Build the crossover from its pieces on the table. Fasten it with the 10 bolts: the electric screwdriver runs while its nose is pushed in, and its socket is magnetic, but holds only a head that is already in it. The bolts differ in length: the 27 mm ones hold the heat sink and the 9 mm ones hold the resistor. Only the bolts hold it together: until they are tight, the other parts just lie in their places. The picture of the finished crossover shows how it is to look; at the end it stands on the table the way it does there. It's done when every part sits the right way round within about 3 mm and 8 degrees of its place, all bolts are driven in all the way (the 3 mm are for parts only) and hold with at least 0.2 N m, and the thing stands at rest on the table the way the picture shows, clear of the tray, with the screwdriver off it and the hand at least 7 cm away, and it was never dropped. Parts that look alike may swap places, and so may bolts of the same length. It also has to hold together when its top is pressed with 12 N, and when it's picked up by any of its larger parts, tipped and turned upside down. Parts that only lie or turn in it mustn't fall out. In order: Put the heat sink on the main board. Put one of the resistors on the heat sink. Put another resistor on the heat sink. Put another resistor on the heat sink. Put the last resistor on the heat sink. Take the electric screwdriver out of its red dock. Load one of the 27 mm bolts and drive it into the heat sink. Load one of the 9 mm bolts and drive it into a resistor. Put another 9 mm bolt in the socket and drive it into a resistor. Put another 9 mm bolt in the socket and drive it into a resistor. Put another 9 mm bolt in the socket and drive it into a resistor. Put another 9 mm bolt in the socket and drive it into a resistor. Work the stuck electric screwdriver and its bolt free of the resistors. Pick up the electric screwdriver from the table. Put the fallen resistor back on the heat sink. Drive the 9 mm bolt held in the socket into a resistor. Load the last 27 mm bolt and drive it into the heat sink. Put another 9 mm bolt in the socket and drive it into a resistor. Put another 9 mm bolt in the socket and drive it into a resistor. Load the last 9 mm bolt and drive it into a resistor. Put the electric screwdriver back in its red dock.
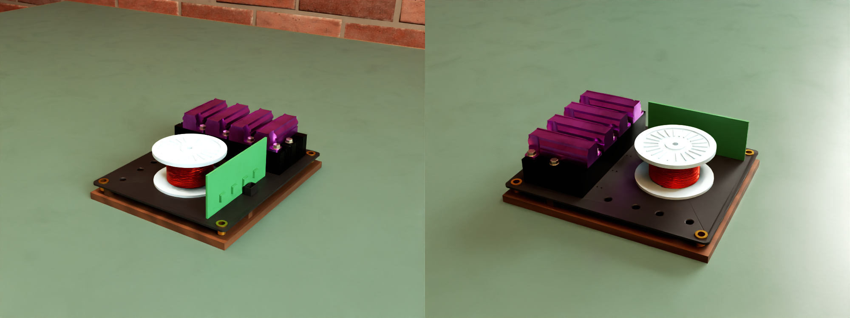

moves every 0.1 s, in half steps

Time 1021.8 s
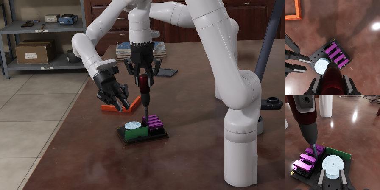C522 R471667648549558435421497438024e482587753 L492642641502600505593500463037e525523578

R529498506482522491500 L500496500500478498500
R529500506482520491500 L502496500500478500500
R529500506482520491500 L500496500500480500500
R529500506480520491500 L498496500500480498500
R531500505480520491500 L498496500500480498500
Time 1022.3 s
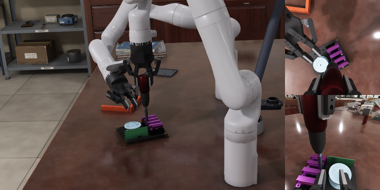C522 R479666650540543419411496455024e489595772 L491642641501600505598500482037e526523579

R531500503482520491500 L500498500500484500500
R529498504482520491500 L500496500500488500500
R529498506482520491500 L500496500500492498500
R527500506482518491500 L500496500502494498500
R524498498485514492500
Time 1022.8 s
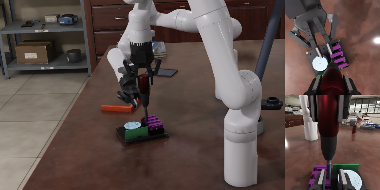C522 R486666651527526407404498471024e498611788 L491642641500600505600500493037e527523579

R519500493487510494500
R516500487491508495500
R508502489
R504502489
R501504494
